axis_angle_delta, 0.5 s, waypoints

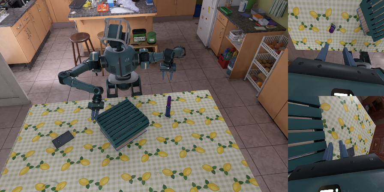R 559 -208 211, 58 -24 -78, 52 -63 58, 20. L 389 352 404, 0 0 -100, -18 -98 0, 46. Base. Camera 1468 93 1283, -72 6 -70, 9 100 -2

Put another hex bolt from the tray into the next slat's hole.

right position: 1.7 -11.1 -4.6; rotation: 0.36 -0.25 -0.90 38.9
left position: 0.0 0.0 0.0; rotation: -0.79 0.61 -0.01 0.6
base: 0.0 0.0 0.0
